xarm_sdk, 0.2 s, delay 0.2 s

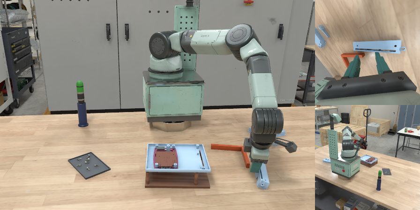R 456 212 52, -44 15 -88, 84 -28 -47, 45. Camera 1257 -218 573, -93 11 -35, 11 99 1
arm.set_servo_cartesian([456.3, 212.1, 51.9, -152.1, -0.3, 71.6])
arm.set_gripper_position(408)

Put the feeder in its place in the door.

arm.set_servo_cartesian([459.0, 213.7, 53.2, -157.7, -0.3, 88.8])
